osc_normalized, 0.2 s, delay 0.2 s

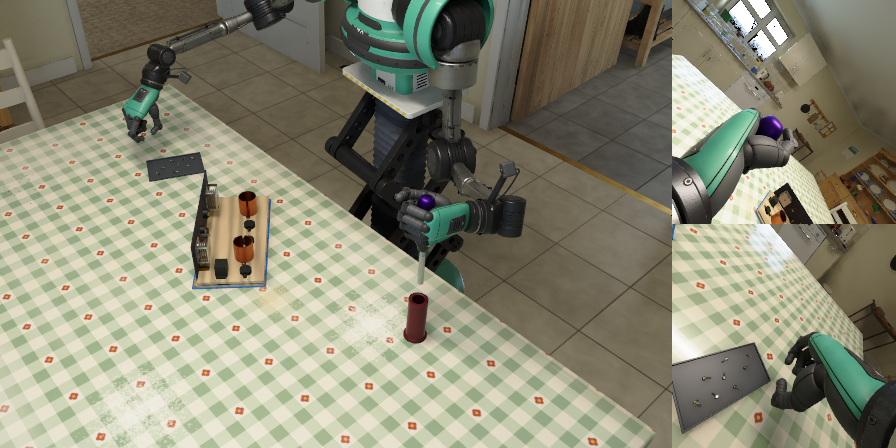R 538 -368 81, 0 -1 -100, 94 35 0, 12, tips 17 28 107, 17 68 108, 6 43 75, -10 40 66, -22 39 59. L 365 461 322, 49 -87 7, -86 -50 -12, 0, tips 35 -63 103, 20 -36 69, 6 -35 70, -9 -31 66, -21 -30 64. Base. Camera 989 1219 1069, -43 -64 -63, -83 56 -1

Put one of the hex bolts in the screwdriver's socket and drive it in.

[0.000, 0.000, 0.000, 0.000, 0.000, 0.000, 0.84, -0.006, -0.018, -0.006, 0.007, -0.027, -0.012, 0.001, 0.003, -0.007, 0.000, 0.000, 0.000, 0.000, 0.000, 0.000, 0.000, 0.000, 0.000, 0.000, 0.000, 0.000, 1.00, 0.000, 0.000, 0.000, 0.000, 0.000, 0.000, 0.000, 0.000, 0.000, 0.000, 0.000, 0.000, 0.000, 0.000, 0.000, 0.000, 0.000, 0.000]
